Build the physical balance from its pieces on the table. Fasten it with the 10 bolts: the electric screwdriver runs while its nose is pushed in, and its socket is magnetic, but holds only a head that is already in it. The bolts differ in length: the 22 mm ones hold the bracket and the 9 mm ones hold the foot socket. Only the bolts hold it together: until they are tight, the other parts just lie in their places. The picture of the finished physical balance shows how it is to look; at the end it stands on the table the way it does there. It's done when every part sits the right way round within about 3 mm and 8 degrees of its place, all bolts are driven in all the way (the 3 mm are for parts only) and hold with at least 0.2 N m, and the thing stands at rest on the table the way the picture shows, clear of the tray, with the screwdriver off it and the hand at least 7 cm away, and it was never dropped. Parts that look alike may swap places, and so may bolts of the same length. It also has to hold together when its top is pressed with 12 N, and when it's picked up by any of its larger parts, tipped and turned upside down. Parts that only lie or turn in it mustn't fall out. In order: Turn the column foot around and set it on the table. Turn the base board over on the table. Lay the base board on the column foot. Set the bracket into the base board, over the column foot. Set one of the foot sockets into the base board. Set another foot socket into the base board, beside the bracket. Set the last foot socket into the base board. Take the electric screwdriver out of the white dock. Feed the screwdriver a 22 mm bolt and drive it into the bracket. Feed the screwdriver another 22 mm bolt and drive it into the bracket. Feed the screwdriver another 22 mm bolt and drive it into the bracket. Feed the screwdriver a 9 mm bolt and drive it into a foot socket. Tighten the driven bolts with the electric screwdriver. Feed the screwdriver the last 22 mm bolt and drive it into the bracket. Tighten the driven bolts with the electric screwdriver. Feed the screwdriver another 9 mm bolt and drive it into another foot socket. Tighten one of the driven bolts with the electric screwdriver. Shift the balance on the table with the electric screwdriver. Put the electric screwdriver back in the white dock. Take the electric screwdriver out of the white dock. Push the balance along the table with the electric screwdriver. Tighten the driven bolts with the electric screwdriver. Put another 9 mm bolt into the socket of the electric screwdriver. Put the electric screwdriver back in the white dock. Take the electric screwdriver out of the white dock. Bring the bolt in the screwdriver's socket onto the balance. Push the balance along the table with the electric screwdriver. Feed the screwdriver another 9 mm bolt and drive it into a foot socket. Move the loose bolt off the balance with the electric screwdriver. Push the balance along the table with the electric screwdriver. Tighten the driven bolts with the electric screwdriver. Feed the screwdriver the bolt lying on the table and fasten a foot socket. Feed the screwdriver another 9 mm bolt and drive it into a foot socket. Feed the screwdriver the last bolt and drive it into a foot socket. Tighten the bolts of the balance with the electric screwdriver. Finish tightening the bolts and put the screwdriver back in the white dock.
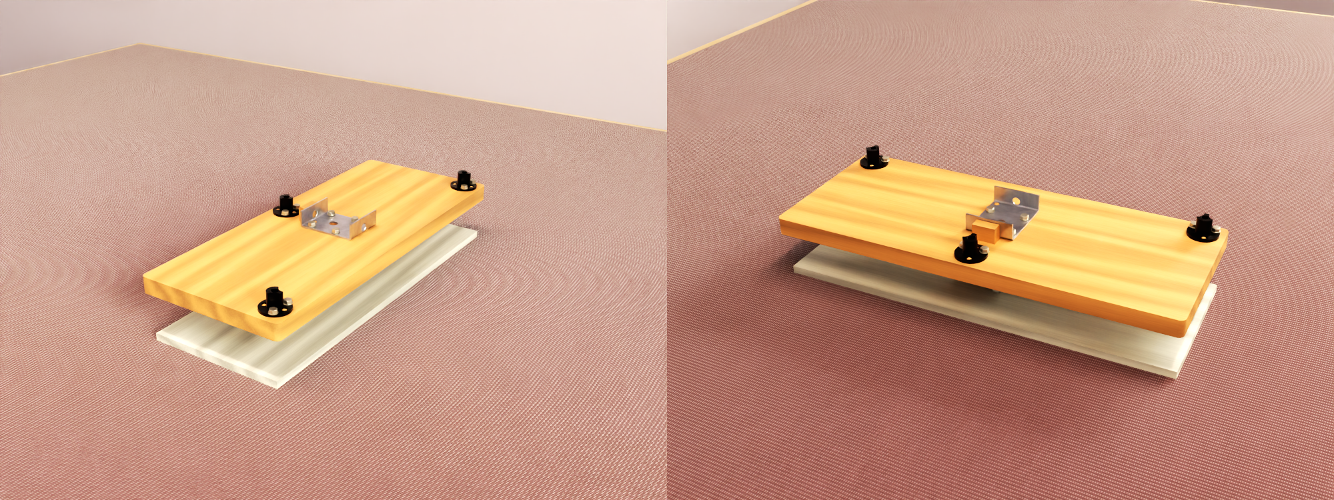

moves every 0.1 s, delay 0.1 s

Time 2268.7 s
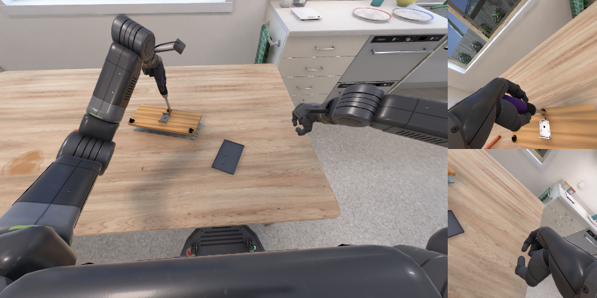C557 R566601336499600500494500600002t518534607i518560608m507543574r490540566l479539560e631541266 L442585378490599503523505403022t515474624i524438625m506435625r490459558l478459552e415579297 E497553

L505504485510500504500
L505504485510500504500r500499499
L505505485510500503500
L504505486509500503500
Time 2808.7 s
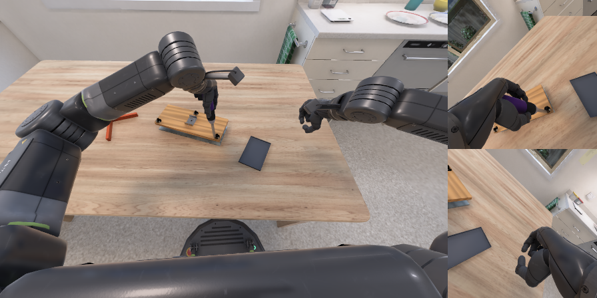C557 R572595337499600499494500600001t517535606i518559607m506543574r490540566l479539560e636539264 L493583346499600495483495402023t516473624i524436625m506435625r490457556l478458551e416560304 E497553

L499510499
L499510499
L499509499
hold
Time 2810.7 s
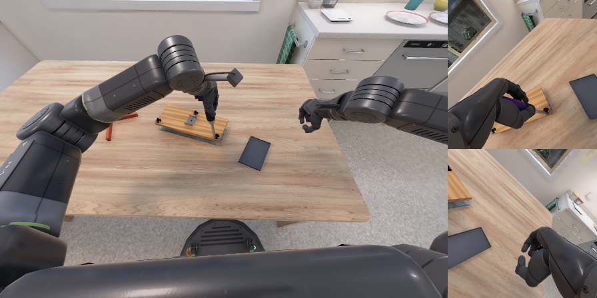C557 R572594337499600500494500600001t517535606i518559607m506543574r490540566l479539560e636539264 L493584346501600496483496402013t528466622i524440624m506436625r489456556l478458551e415561303 E497553

Lt499502500i500499500m500499500r500500499
Lt498502500i500498499m500498499r500499500
Lt497503501i500498500m500497500
Lt494506501i499494500m500495500r501501502l500501502
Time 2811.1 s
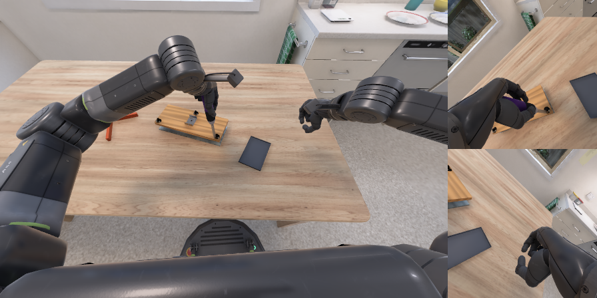C557 R572594337499600500494500600001t517535606i518559607m506543574r490540566l479539560e636539265 L493584346500600496483496402017t530468622i525437624m505434625r489457556l478458551e415560304 E497553

L499501499t491509502i499492501r501502504
Lt489509502i499495501m501498500r501503508l501502505
Lt487507501r501502507l501501503
Lt487504500r501500507l501502504
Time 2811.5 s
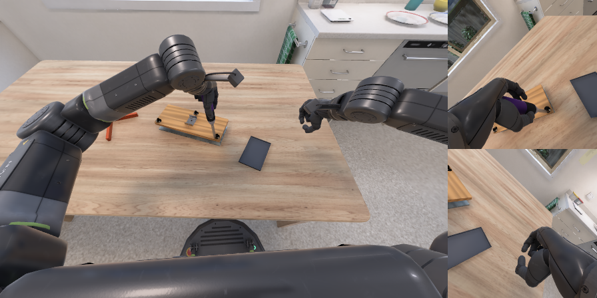C557 R572594337499600500494500600001t517535606i518559607m506543574r490540566l479539560e636539265 L493584346499600496483495402032t522477624i524430625m506430625r489458560l478460554e416560304 E497553

Lt489501500m500499500r501501507l501501503
Lr501501507
Lt497498500r501501506l500500502
Lt500497500
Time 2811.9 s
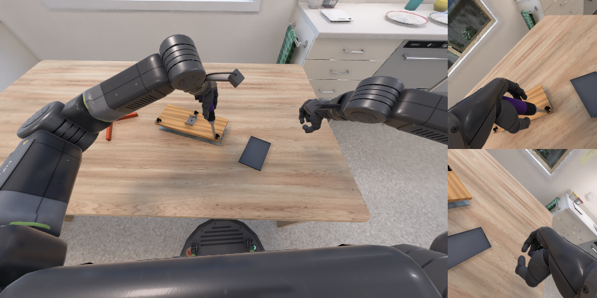C557 R572594337499600500494500600001t517535606i518559607m506543574r490540566l479539560e636539264 L493584346499600496483495402037t508481624i524430625m506429625r490459567l479461558e416560304 E497553

Lt502497500r500501503
Lt503497500
Lt504497500
Lt503497500
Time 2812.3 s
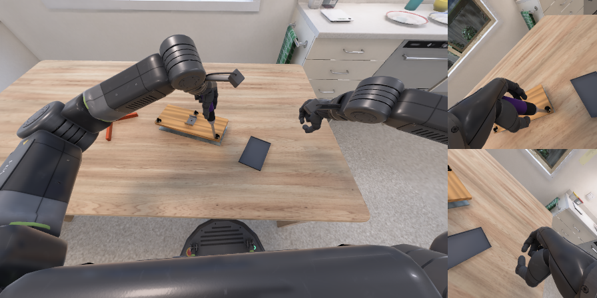C557 R572594337499600500494500600001t517535606i518559607m506543574r490540566l479539560e636539264 L493584346499600496483495402034t511479624i524430625m506429625r490460569l479461559e416560304 E497553

Lt503497500r501501501
hold
Lr501501500
hold
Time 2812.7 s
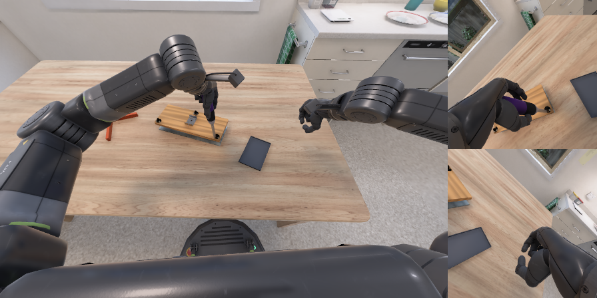C557 R572594337499600500494500600001t517535606i518559607m506543574r490540566l479539560e636539264 L493584346499600496483495402033t515477625i524430625m506429625r490460569l479461559e416560304 E497553

Lr500501499
hold
Lr500501499
Lr500501498
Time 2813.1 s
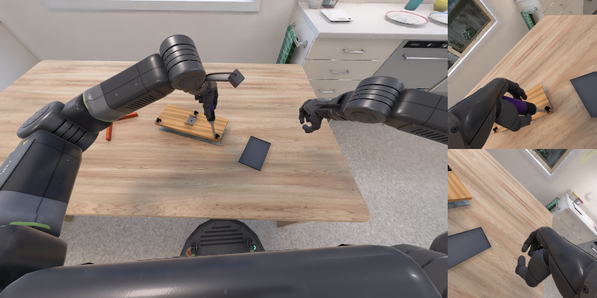C557 R572594337499600500494500600001t517535606i518559607m506543574r490540566l479539560e636539264 L493584346499600496483495402032t515477625i524430625m506429625r490460568l479461559e416560304 E497553

hold
hold
L500499499500500500500t500499499r500500498
L505498499499500504500
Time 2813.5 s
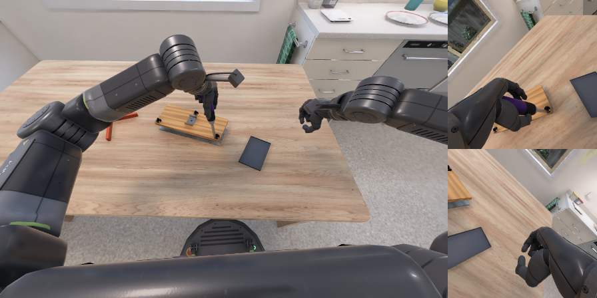C557 R572594337499600500494500600001t517535606i518559607m506543574r490540566l479539560e636539264 L493584346499600496483495402032t515477625i524430625m506429625r490460568l479461559e416560304 E497553

L508497500498500506500r501500498
L507497500498500505500t500499500r501500497
L502497500
L499498499
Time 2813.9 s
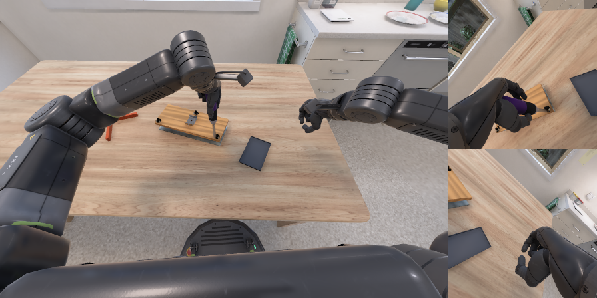C558 R566600337499600499495501600001t517535606i518559607m506543574r490540566l479539560e629544263 L488589346493600494482492402032t515477624i524430625m506429625r490460567l479461559e414563306 E497553

L498499499
L498500499r500500497
Lt499500500
L499500499
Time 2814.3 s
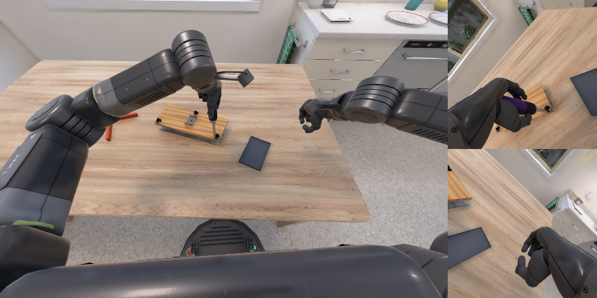C558 R566599336500600500495500600001t517535606i518559607m506543574r490540566l479539560e629544263 L488589346492599494482492402032t515477624i524430625m506429625r490460567l479461559e414563306 E497553

hold
hold
hold
hold
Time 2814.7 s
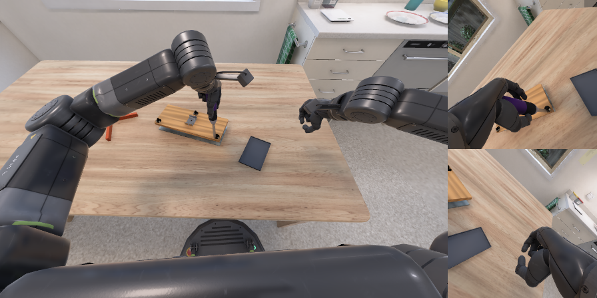C557 R572594337499600500494500600001t517535606i518559607m506543574r490540566l479539560e636539264 L495584346492599494483492402032t515477624i524430625m506429625r490460566l479461559e421558306 E497553

hold
Lt500500501
L499501499
hold
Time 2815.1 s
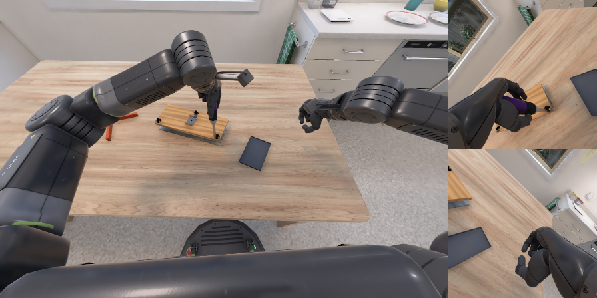C557 R572594337499600500494500600001t517535606i518559607m506543574r490540566l479539560e636539264 L495584346492599494483492402033t515477624i524430625m506429625r490460566l479461559e421558306 E497553

Lm500501501r500500499
L499500498t499499499m500501500
Lt500498499i500505500m500505500r500501500
L499500498m500505500r500501500
